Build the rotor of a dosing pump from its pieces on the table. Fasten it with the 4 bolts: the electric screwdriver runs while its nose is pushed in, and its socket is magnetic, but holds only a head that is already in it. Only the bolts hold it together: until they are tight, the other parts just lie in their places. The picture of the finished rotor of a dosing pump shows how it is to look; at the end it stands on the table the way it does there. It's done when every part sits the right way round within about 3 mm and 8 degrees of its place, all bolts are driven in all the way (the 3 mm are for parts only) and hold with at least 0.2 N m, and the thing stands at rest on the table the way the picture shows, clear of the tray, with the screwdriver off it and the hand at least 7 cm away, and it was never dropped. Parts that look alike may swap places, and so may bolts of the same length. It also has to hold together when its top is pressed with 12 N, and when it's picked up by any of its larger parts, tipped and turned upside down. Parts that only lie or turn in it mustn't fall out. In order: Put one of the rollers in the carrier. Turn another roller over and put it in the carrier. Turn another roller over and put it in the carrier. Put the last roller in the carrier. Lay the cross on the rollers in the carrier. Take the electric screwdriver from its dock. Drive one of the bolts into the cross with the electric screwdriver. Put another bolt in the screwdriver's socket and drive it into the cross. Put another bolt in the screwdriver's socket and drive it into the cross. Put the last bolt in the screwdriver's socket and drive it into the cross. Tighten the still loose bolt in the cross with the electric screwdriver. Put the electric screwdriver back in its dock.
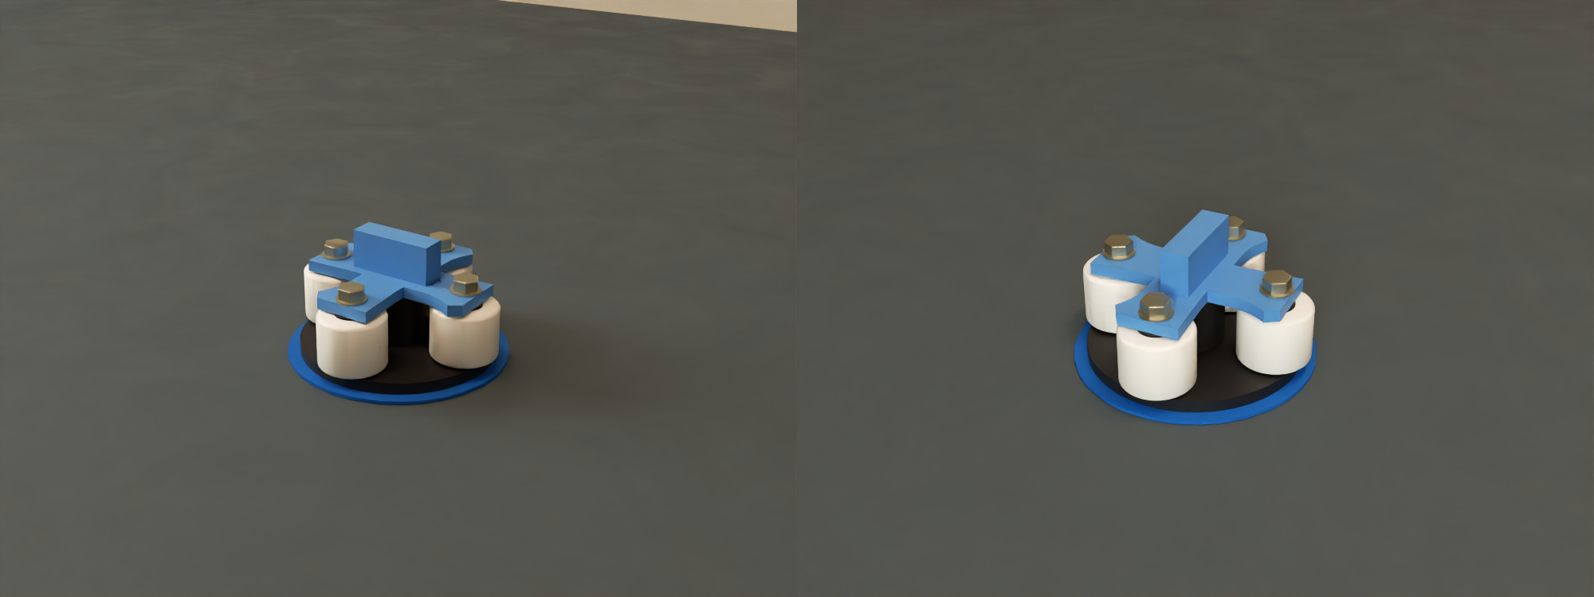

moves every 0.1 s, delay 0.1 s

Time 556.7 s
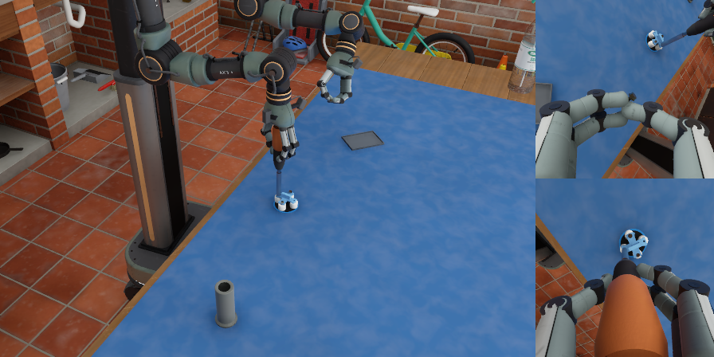C538 R511691519502600496564496424021t500481645i512520646m488518646e436643549 L550691584474575440417450474000t500505629i512495630m488496630e493639647

hold
hold
hold
hold
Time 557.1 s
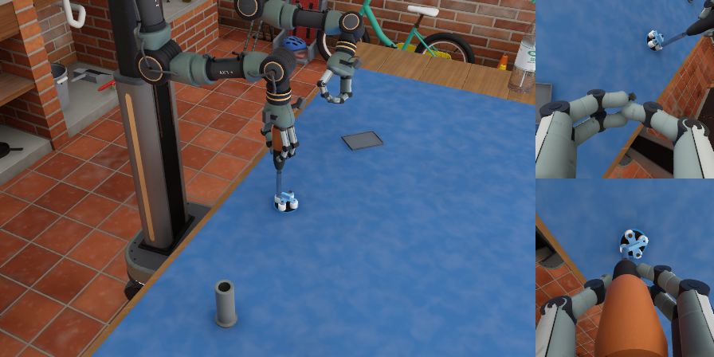C538 R511691519502600496564496424021t500481645i512520646m488518646e436643549 L550691584474575440417450474000t500505629i512495630m488496630e493639647

Lt500498499
hold
hold
hold
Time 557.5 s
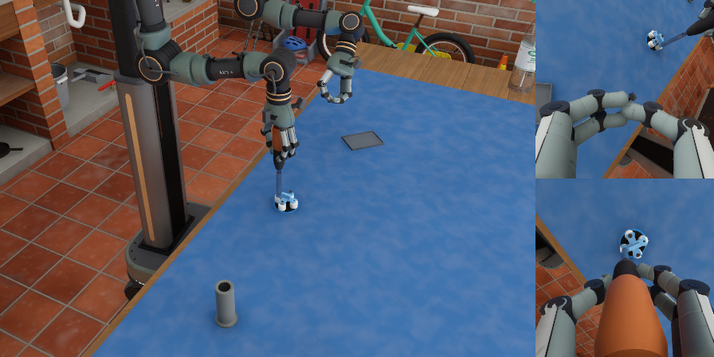C538 R511691519502600496565496424021t500481645i512520646m488518646e436643549 L551691584474575440417450474000t500505629i512495630m488496630e493639647

hold
hold
hold
hold
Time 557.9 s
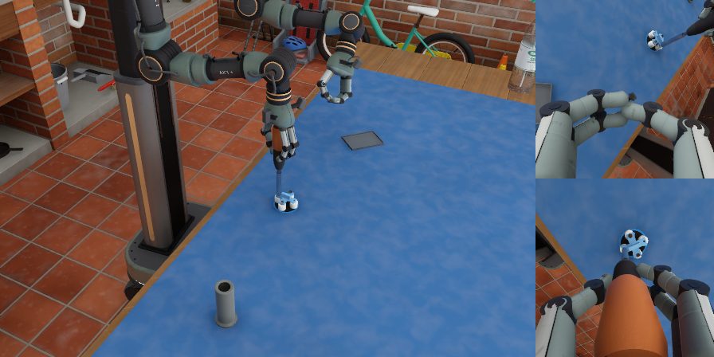C538 R511691519502600496565496424021t500481645i512520646m488518646e436643549 L551691584474575440417450474000t500505629i512495630m488496630e493639647

hold
hold
hold
hold
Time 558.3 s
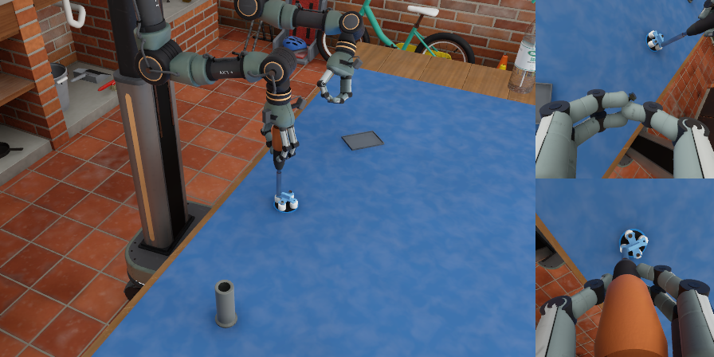C538 R511691519502600496565496424021t500481645i512520646m488518646e436643549 L551691584474575440417450474000t500505629i512495630m488496630e493639647

hold
hold
hold
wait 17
R498500498502500500500
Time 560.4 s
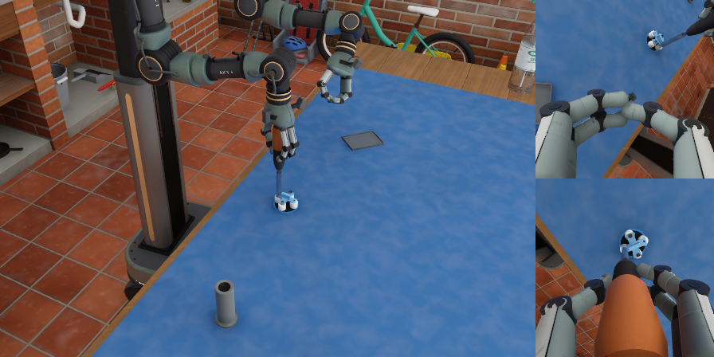C538 R511691519502600496565496424021t500481645i512520646m488518646e436643549 L550691584474575440417450474000t500505629i512495630m488496630e493639647

R496500492507500498500
R494500486512499496500
R492501482514499495500
R491502481515500495500
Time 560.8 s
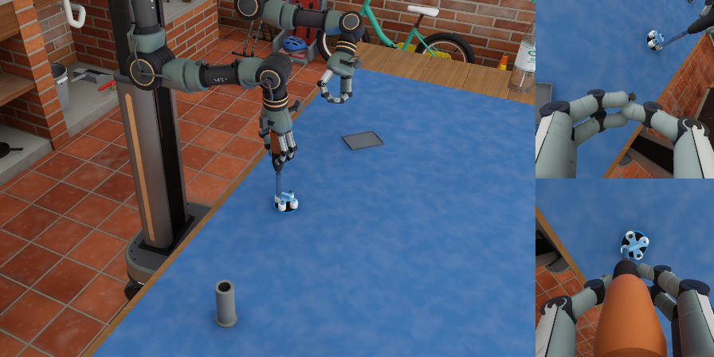C538 R510691516506600508565502424021t500481645i512520646m488518646e433642539 L551691584474575440417450474000t500505629i512495630m488496630e493639647

R491503481516500495500
R491504481515500495500m500485494
R491505481514500495500t500524489
R492504484512501496500
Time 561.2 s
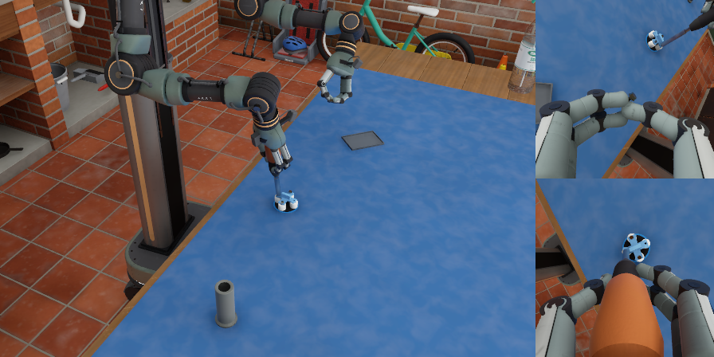C538 R508692509513595529566514426021t500480645i512520646m488517646e426637520 L551691584474575440417450474000t500505629i512495630m488496630e493639647

R495500490
R499495497502500499500
R500489500
R500484500501500499500
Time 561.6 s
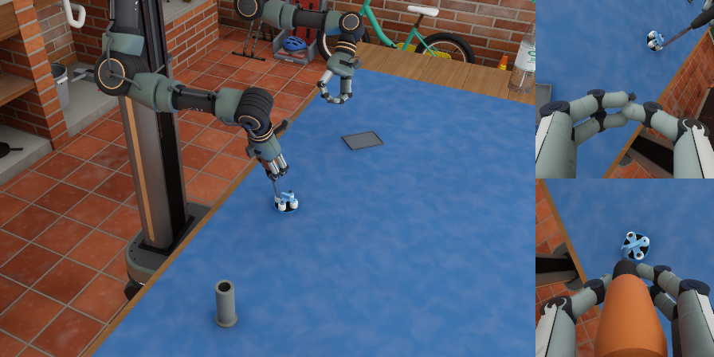C538 R506693505516592537566518427021t500480645i512520646m488517646e423634513 L550691583474575440417450474000t500505629i512495630m488496630e493639647

R499481498503500499500
R501478500506500498500
R509470509508500497500
R517466522509500496500
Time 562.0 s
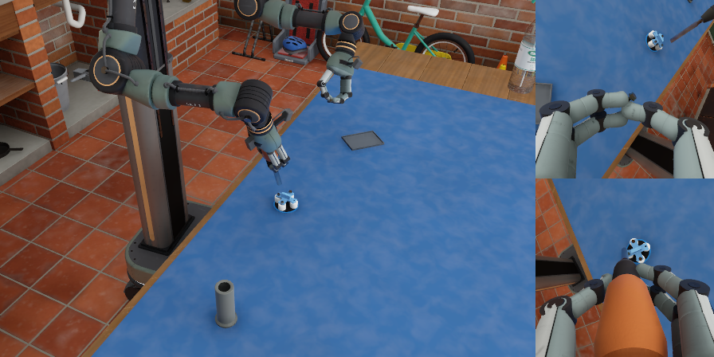C538 R507685505518589542566521428021t500480645i512520646m488517646e422631508 L550691583474575440417450474000t500505629i512495630m488496630e493639647

R523467534508500497500
R526470541506499498500
R528473544505499498500
R528474545506500498500
